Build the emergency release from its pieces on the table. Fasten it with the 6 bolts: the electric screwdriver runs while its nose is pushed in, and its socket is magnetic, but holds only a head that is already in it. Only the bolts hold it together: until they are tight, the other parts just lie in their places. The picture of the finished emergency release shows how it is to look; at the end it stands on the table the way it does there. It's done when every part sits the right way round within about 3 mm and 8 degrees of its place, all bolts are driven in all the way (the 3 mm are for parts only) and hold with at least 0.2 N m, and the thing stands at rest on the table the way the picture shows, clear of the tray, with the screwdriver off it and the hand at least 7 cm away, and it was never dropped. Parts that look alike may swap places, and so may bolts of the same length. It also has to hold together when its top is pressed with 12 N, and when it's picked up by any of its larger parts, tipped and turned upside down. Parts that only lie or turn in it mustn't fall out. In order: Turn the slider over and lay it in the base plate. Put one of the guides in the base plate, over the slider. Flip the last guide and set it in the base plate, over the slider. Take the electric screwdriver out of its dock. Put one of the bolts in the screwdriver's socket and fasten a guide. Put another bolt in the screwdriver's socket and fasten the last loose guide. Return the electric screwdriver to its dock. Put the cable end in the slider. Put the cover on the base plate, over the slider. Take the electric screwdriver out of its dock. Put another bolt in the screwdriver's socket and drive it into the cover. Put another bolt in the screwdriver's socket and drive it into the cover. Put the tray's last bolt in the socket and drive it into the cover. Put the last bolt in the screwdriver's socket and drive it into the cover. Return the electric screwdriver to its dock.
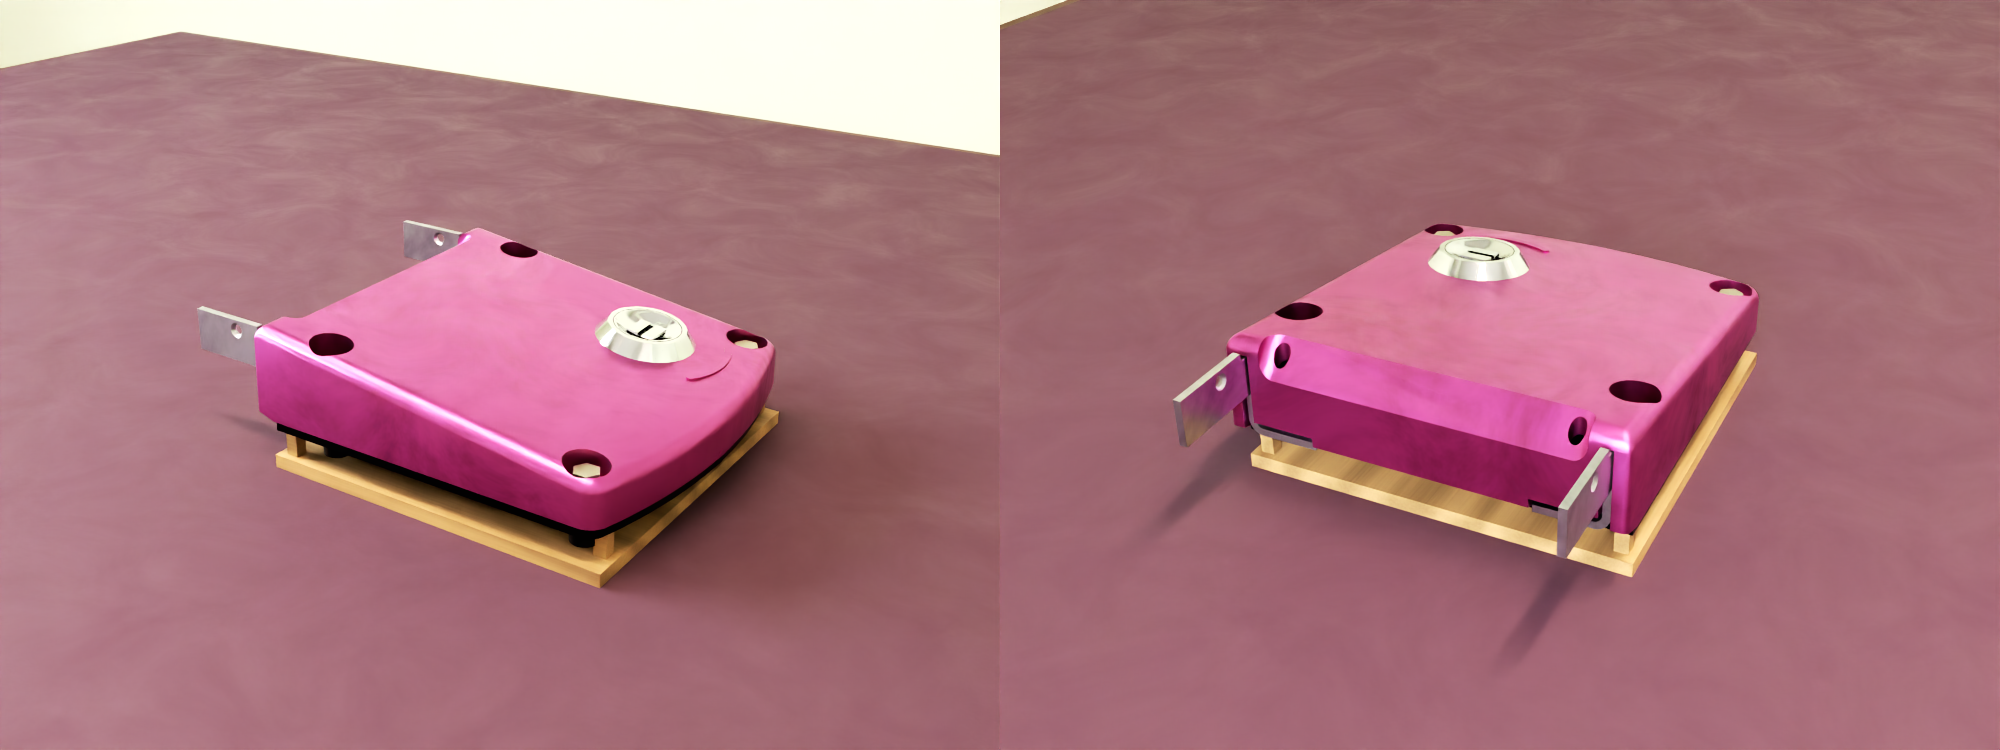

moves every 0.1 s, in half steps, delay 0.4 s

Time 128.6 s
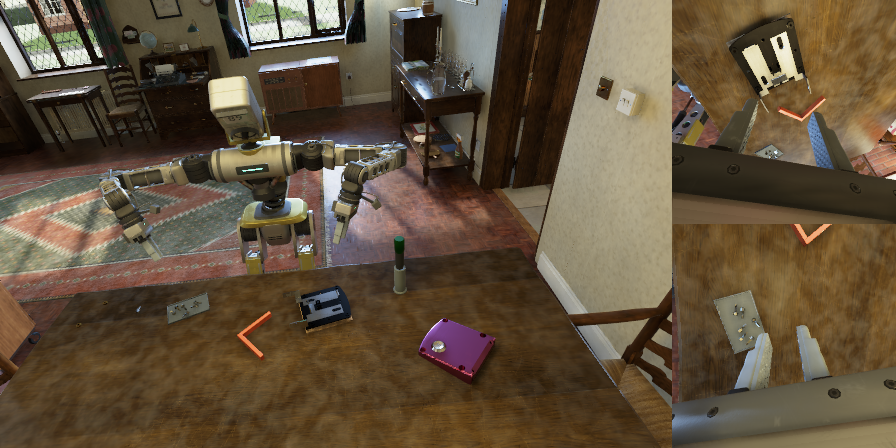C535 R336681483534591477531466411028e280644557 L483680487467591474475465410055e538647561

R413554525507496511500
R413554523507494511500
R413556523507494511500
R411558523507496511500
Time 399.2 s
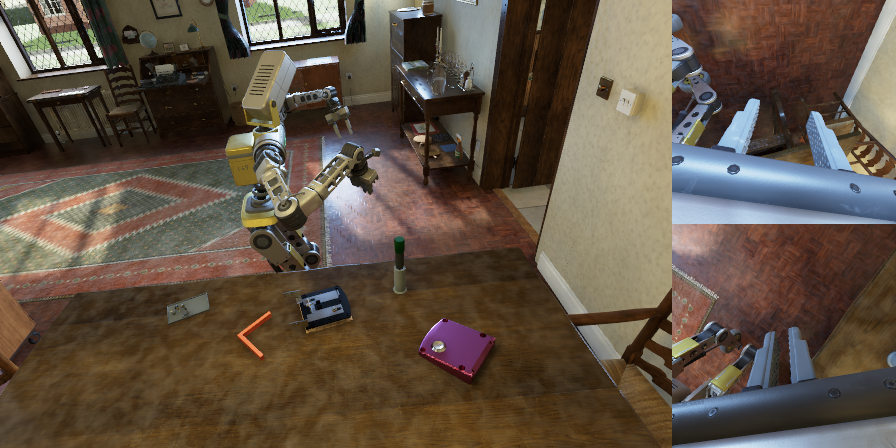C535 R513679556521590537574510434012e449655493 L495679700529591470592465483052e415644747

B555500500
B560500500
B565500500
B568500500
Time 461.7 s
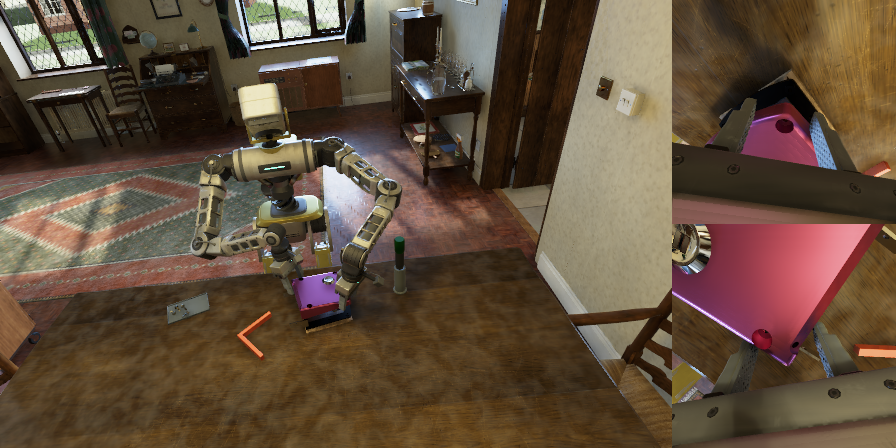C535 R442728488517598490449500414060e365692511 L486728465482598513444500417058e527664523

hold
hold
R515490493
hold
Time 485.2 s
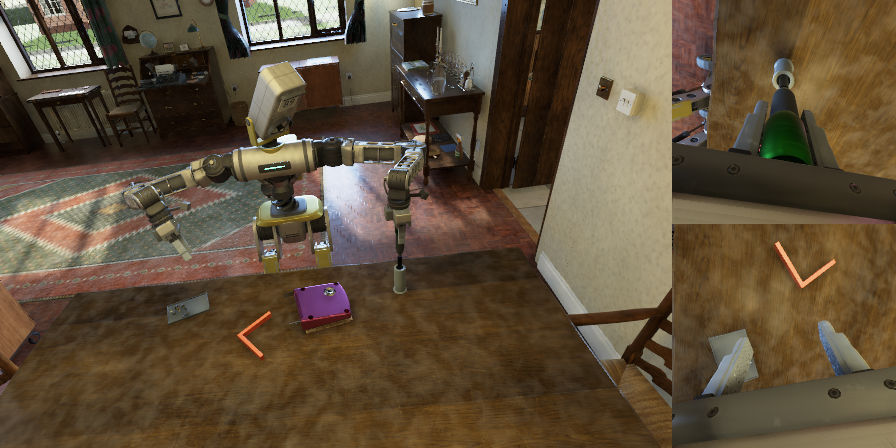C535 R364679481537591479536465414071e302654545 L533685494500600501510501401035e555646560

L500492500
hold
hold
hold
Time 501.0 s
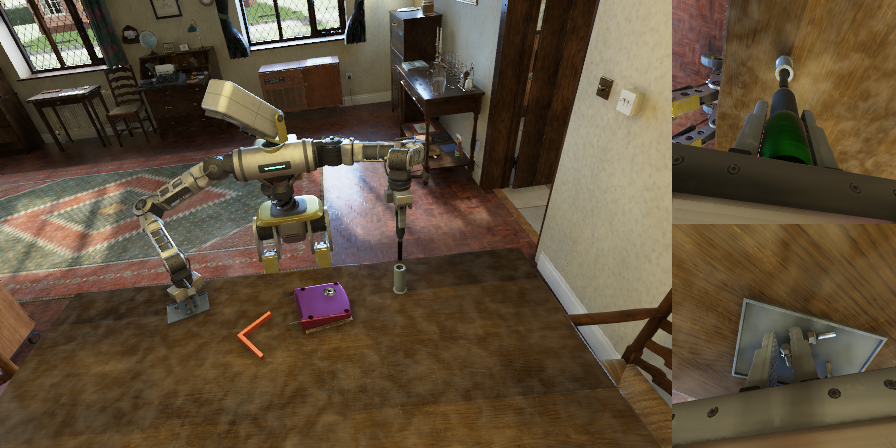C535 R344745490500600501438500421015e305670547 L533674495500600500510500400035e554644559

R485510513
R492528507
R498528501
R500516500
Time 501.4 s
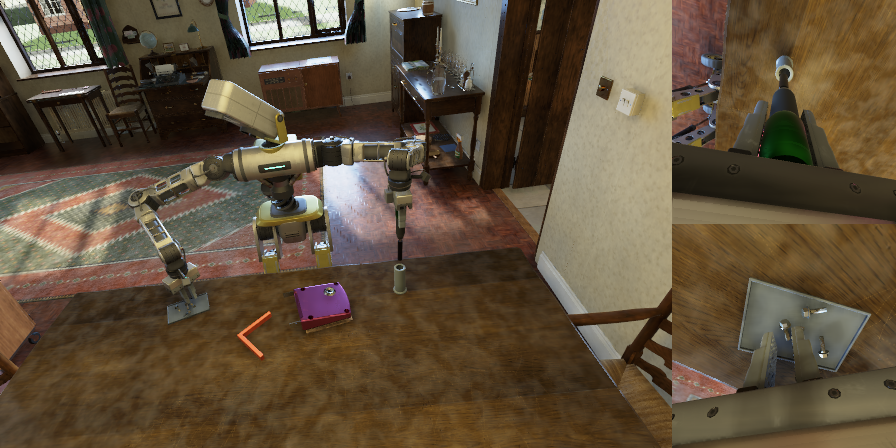C535 R341736493500600500438500422013e301661551 L533674495500600500510500400035e554644559

hold
hold
R500500500
hold
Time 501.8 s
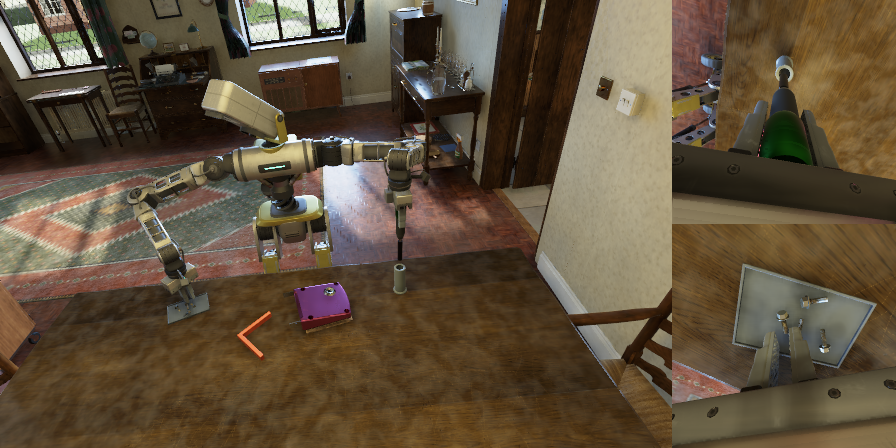C535 R339740495500600501437500422013e301662551 L533674495500600500510500400035e554644559

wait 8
R500502500
R502510499500502500500
R500520497500506500500
R500522497500508500500
R502520499
R500516500
R499514498
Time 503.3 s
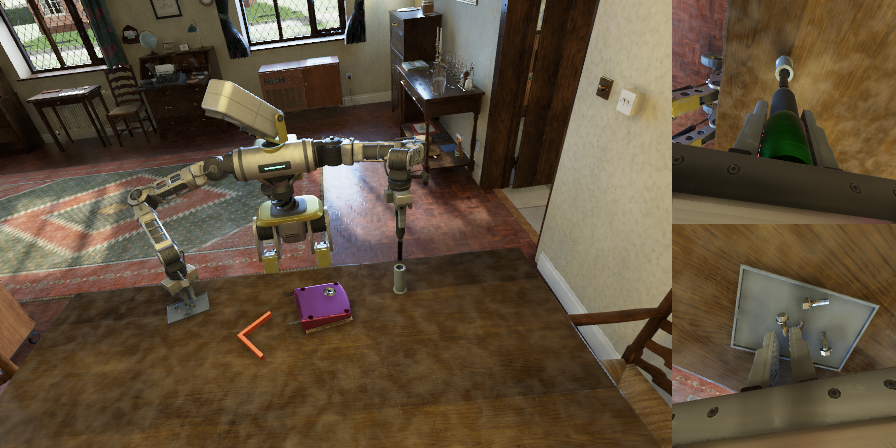C535 R340741494500600501437500422013e302663551 L533674495500600500510500400035e554644559

R499516498
hold
hold
R500516500500500497500
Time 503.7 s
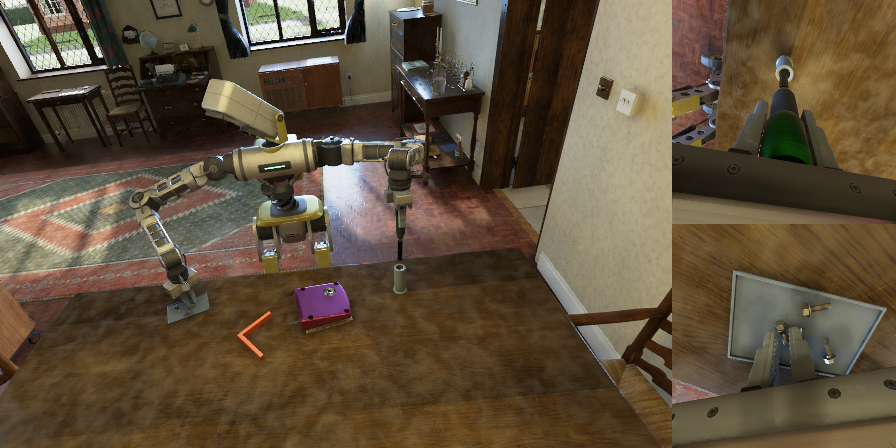C535 R340745494500600500434500425013e303665550 L533674495500600500510500400035e554644559

hold
R500516500500500497488
hold
hold
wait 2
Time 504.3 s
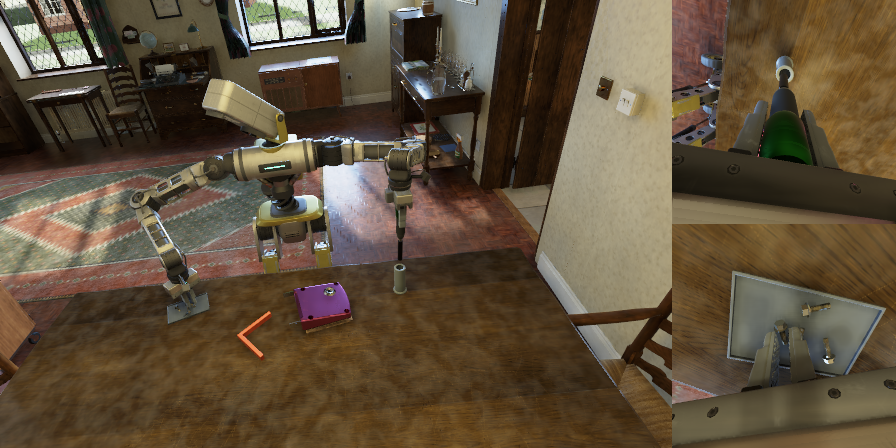C535 R340745494499600500434500425012e303665550 L533674495500600500510500400035e554644559

hold
hold
hold
hold
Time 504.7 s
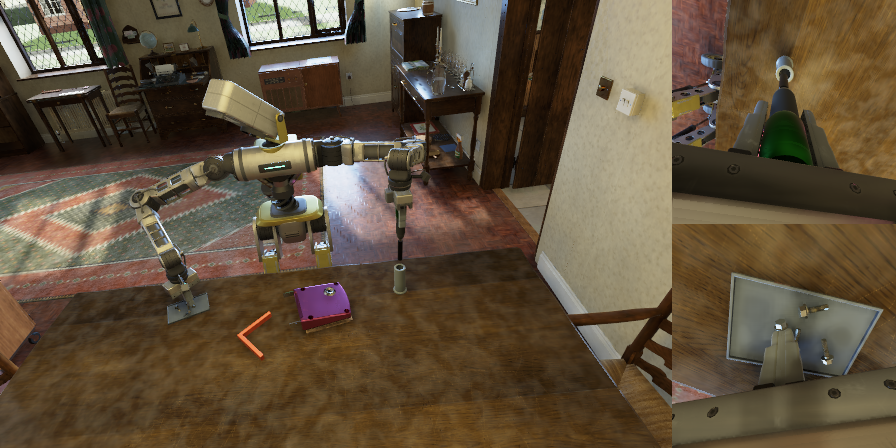C535 R339744493500600499434500425000e302665550 L533674495500600500510500400035e554644559

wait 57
R500506503
R500490503503500500514
R498462501501502502513
R500434497498506501500
R500452497500510500500
R500494500502510499500
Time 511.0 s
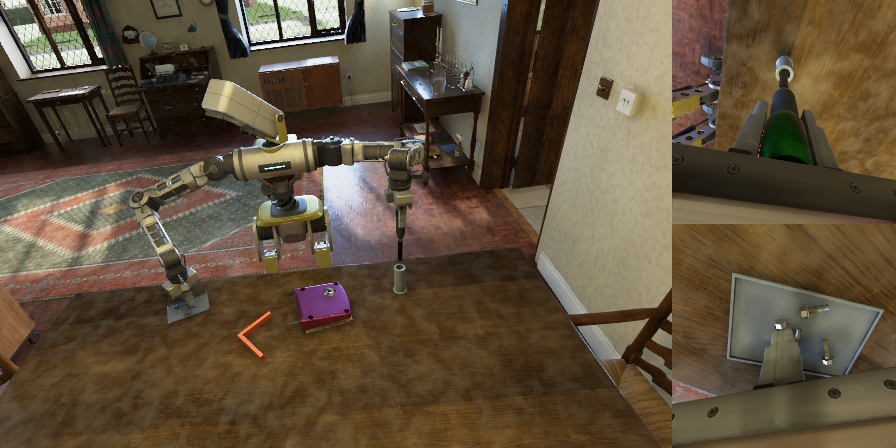C535 R340744493500600500434500425000e302665550 L533674495500600500510500400035e554644559

R500524500
R500532500
R500524500
hold
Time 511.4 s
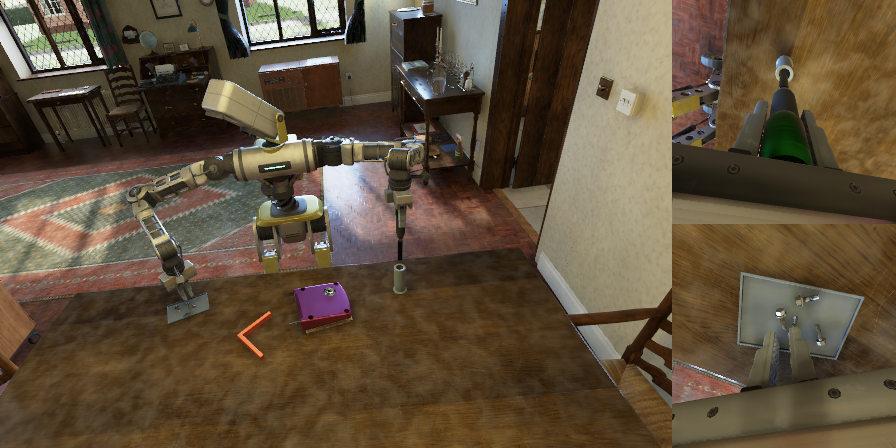C535 R340735493500600500430500429013e301661551 L533674495500600500510500400035e554644559

hold
hold
hold
hold
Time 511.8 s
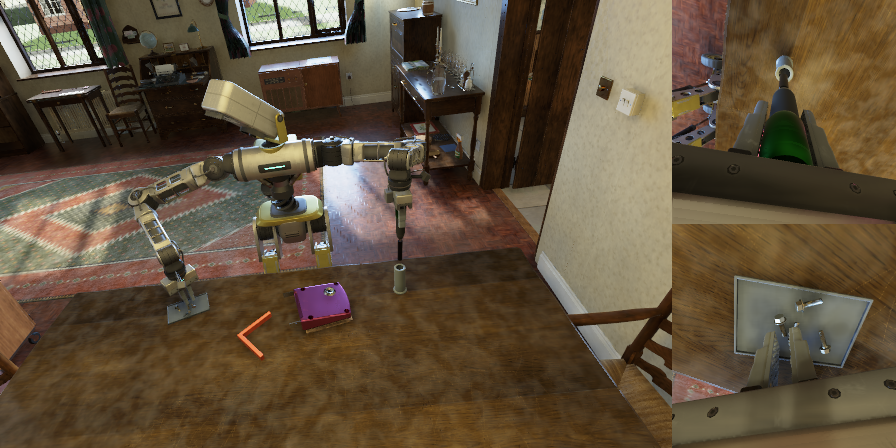C535 R340740493500600500429500429013e302663551 L533674495500600500510500400035e554644559

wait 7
R500504500
R501514502
R503522503500498500500
R501524502
R502520499
R502516499
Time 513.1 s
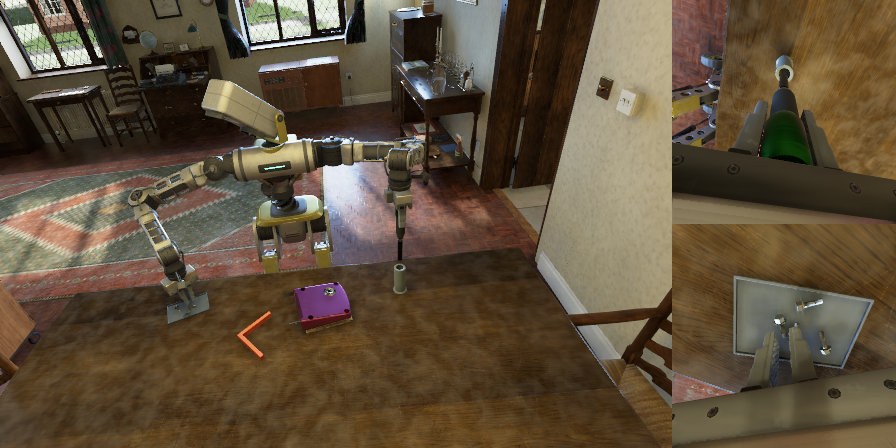C535 R340741493500600500429500429013e302663551 L533674495500600500510500400035e554644559

R500514500
hold
hold
hold
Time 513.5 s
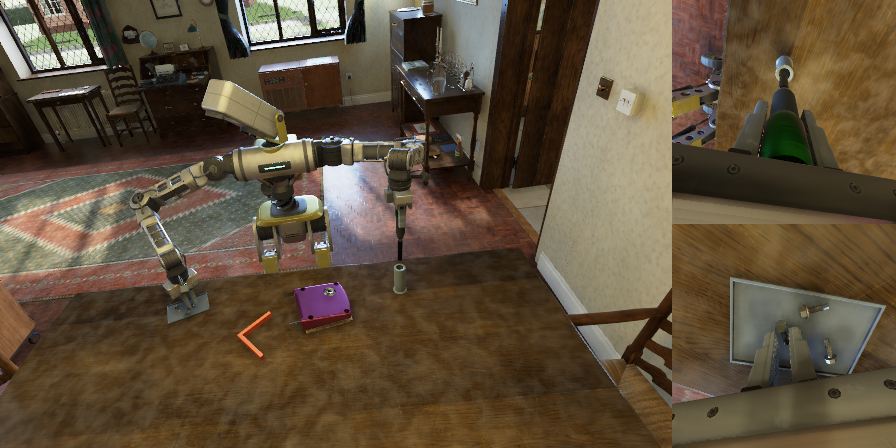C535 R340745493500600500430500429013e303665550 L533674495500600500510500400035e554644559

hold
R501514502502500499488
hold
hold
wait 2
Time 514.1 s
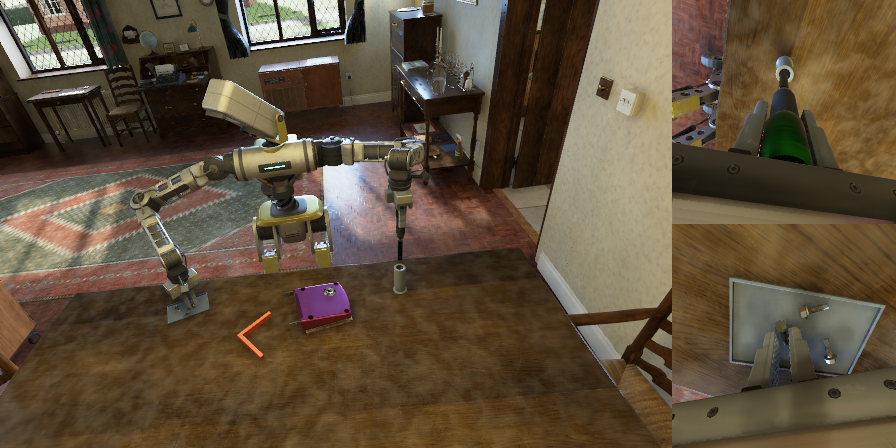C535 R340745493499600500430499429012e303666550 L533674495500600500510500400035e554644559

hold
hold
hold
hold
hold
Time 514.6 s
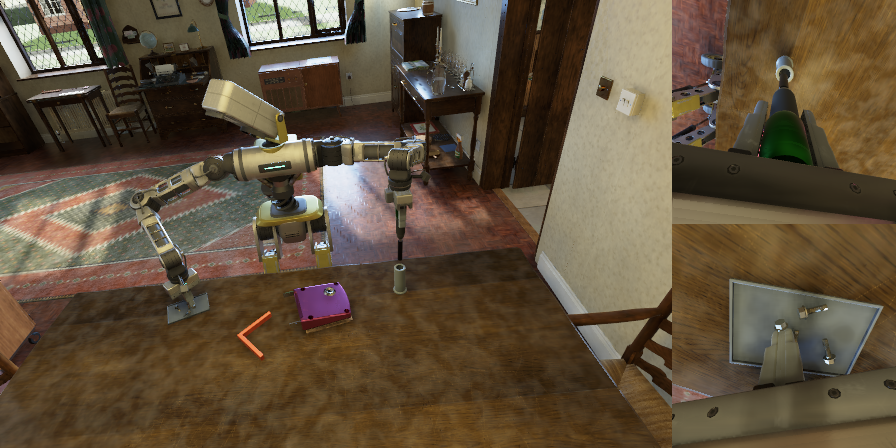C535 R340744493500600499430500429000e303666550 L533674495500600500510500400035e554644559

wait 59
R500506503
R500488503503500500514
R500470503501504502513
R500454500498510501500
R499464498500520500500 L500498500
R495484497500530500500
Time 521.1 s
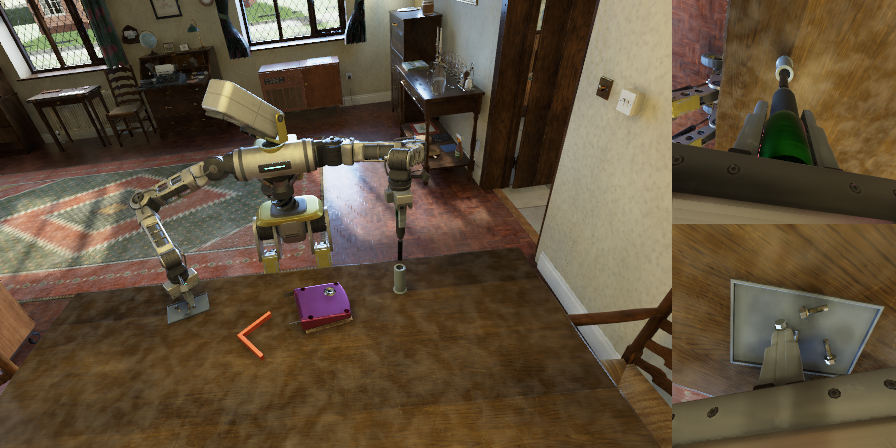C535 R340744493500600501430501429012e303665550 L533674495500600500510500400035e554644559

R493498498500536500500
R493500498500538500500
R493500498500538500500
R494498500500538500500
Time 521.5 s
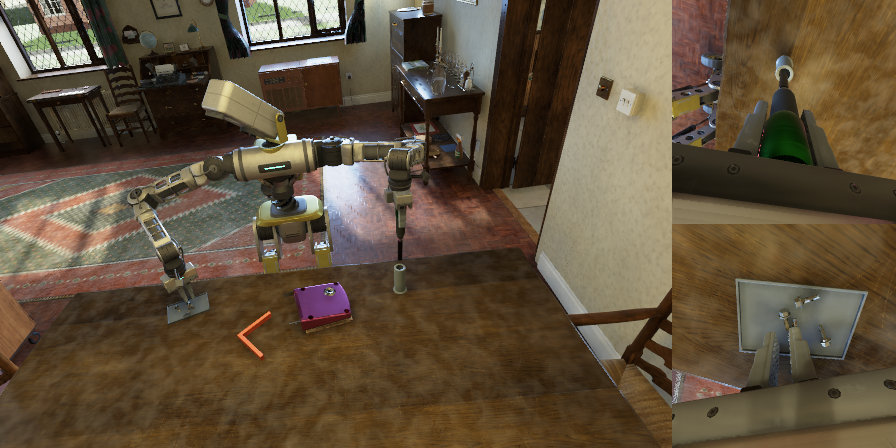C535 R340737493500600500423500437013e302662551 L533674495500600500510500400035e554644559

R494498500500538500500
R496498498499536498500
R495498497500536500500
R493498498500538500500
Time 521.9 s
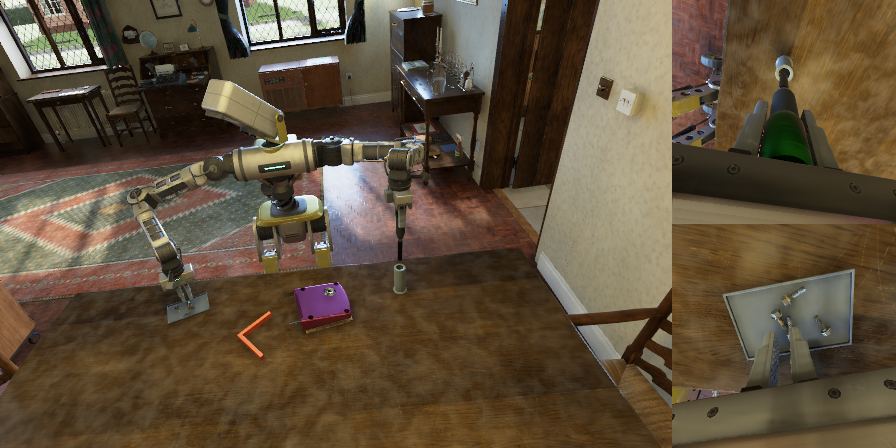C535 R338736492500600500407500464013e301661551 L533674495500600500510500400035e554644559

R494498500500538500500
R494498500500536500500
R494498500500536500500
R493498498500538500500
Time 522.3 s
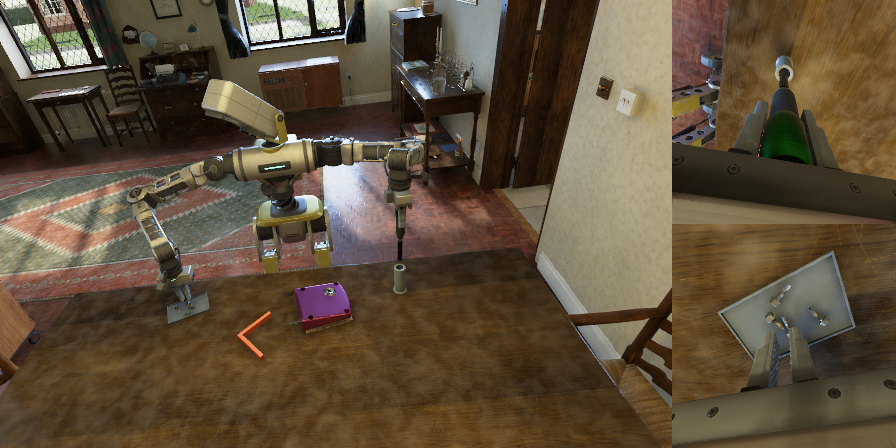C535 R338736492500600500401500488013e301661551 L533674495500600500510500400035e554644559

R496498498500538500500
R496498498500536500500
R494498500500536500500
R494498500500538500500
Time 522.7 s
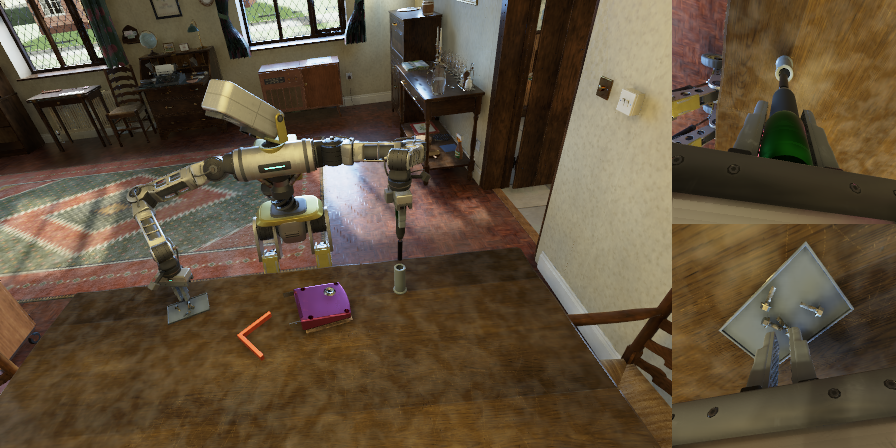C535 R336735492500600500402500519013e301661552 L533674495500600500510500400035e554644559

R494498500499538498500
R496498498500536500500
R496498498500536500500
R496498498500536500500
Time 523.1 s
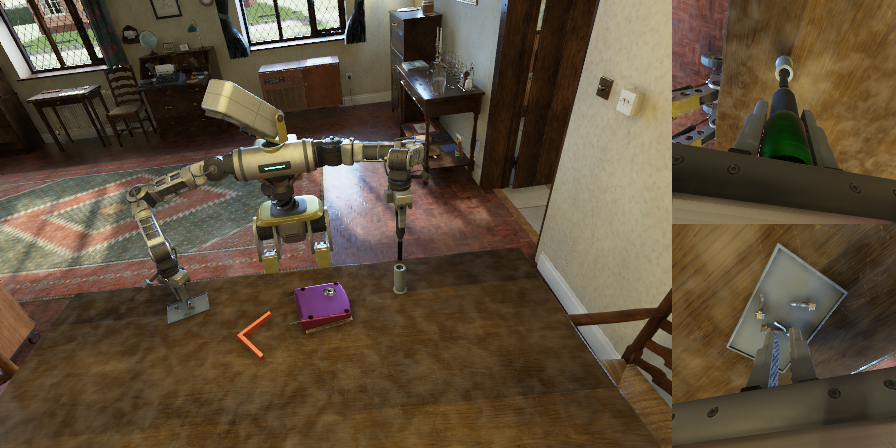C535 R335735491500600500411500546013e301660552 L533674495500600500510500400035e554644559

R493498498500538500500
R493498498500538500500e499490498
R494498500500536500500
R495496497500536500500
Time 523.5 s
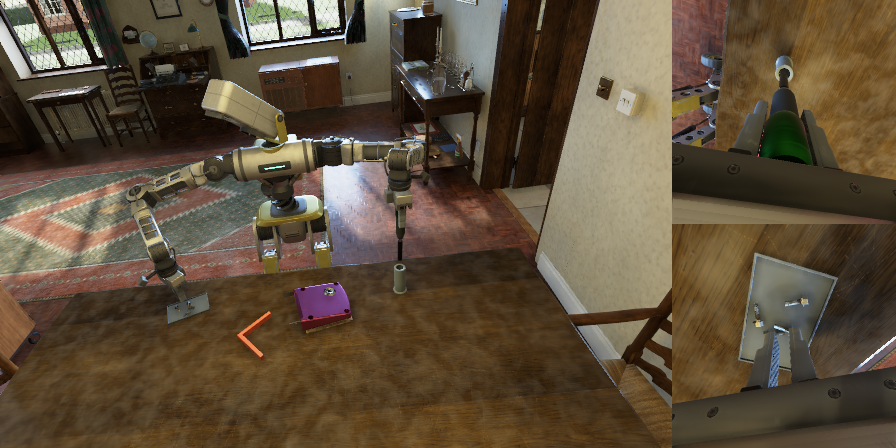C535 R334734491500600500427500568013e301660552 L533674495500600500510500400035e554644559

R496498498500538500500
R496496498500538500500
R494496500500536500500
R494498500500536500500
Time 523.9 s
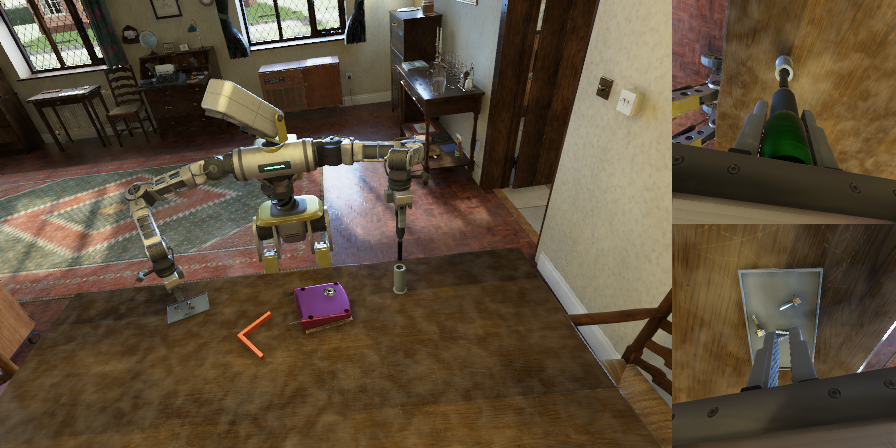C535 R333734491500600500449500586013e301658552 L533674495500600500510500400035e554644559

R496500498500536500500
R496500498499538498500
R496500498499538498500
R494498500500536500500
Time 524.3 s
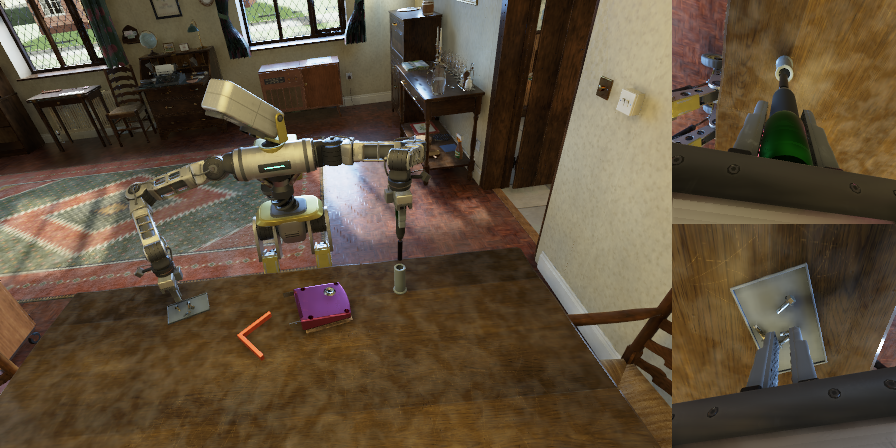C535 R332733490500600500475500597013e300658552 L533674495500600500510500400035e554644559

R494498500500536500500
R494498500500538500500
R494498500500538500500
R494498500500536500500
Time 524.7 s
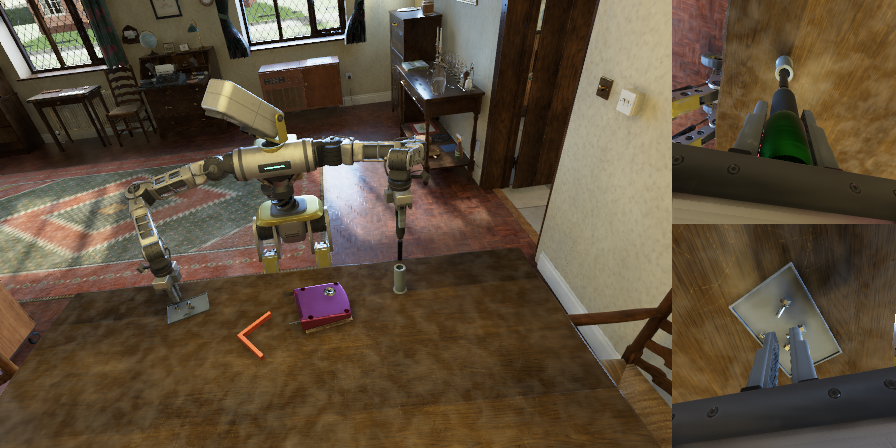C535 R331733490501600500499500600013e300658553 L533674495500600500510500400035e554644559

R493498498500536500500
R493498498500536500500
R496498498502538499500
R496498498500538500500
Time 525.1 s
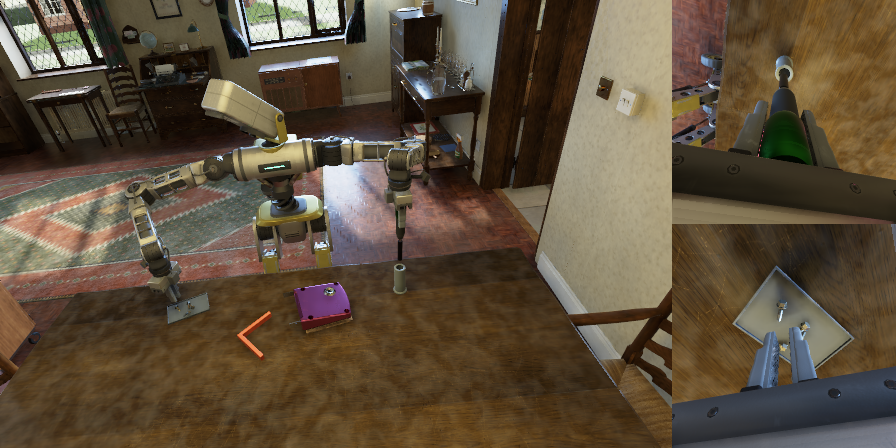C535 R330733490500600500530500595013e300657553 L533674495500600500510500400035e554644559

R496512498500530500500
R498532501500520500500
R500542503500510500500
R500538503
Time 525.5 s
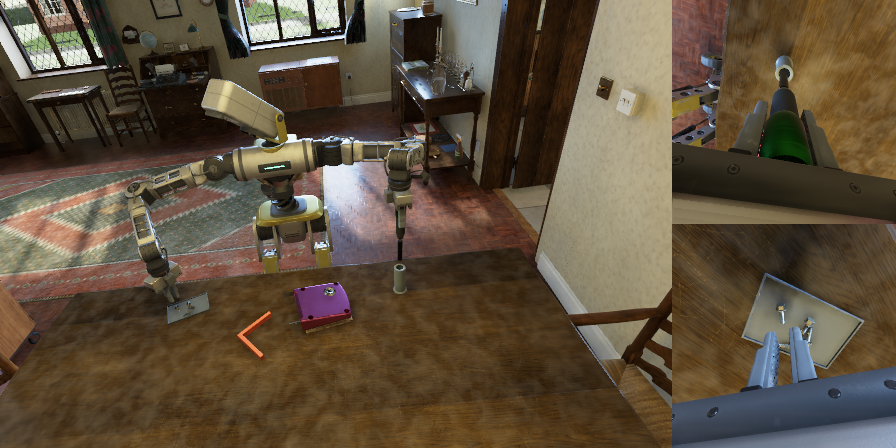C535 R329732489501600500556500583013e300657553 L533674495500600500510500400035e554644559

R498524501
hold
hold
R500500500
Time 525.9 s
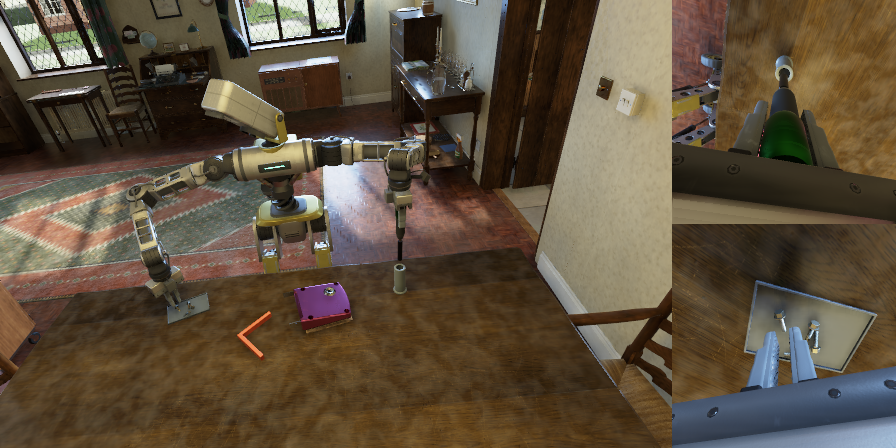C535 R328739490501600500563500577013e301660552 L533674495500600500510500400035e554644559

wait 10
R500508500
R500518500
R498524501
R498520501
R500516500
